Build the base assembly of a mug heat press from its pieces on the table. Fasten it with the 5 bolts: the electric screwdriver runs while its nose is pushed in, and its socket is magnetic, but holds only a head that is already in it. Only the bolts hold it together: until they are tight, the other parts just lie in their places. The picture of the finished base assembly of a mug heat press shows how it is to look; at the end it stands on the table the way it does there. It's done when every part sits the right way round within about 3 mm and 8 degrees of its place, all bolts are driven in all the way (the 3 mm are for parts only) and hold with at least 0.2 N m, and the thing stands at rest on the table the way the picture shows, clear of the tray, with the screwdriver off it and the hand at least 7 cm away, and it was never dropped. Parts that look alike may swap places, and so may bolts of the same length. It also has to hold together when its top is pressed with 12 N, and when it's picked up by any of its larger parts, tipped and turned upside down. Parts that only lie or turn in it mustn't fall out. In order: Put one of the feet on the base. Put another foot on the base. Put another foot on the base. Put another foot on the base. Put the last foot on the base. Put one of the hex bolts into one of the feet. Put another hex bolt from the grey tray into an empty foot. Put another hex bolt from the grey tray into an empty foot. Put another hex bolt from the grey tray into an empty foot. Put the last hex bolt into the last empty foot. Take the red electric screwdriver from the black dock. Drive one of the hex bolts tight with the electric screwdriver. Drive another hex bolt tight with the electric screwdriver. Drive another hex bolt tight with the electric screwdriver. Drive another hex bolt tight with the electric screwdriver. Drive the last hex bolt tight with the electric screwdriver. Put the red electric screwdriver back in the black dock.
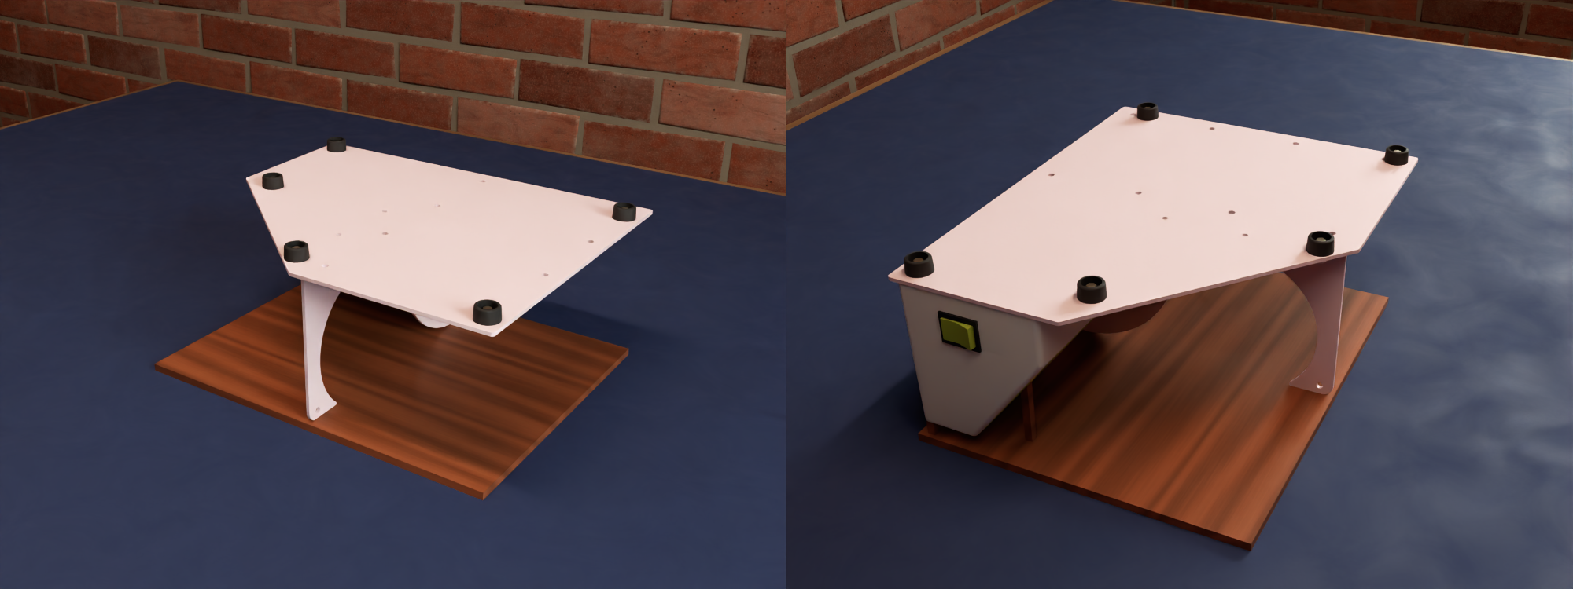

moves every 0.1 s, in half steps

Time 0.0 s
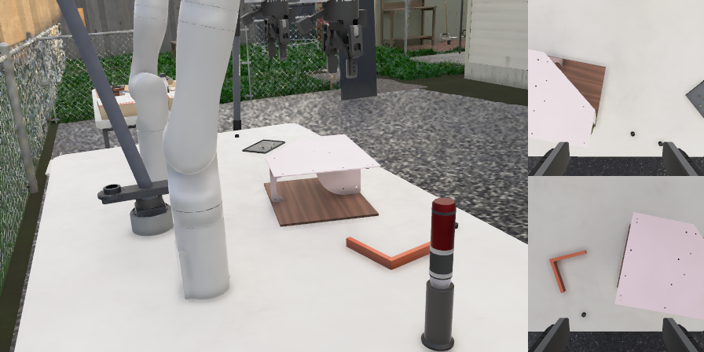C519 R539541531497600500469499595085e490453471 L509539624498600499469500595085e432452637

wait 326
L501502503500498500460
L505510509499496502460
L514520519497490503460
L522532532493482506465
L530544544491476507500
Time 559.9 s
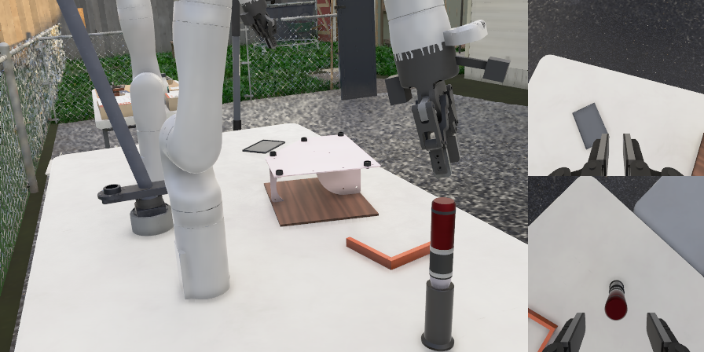C519 R560556418523596486452499412060e486452476 L506535686536590524555500417014e412450627

done
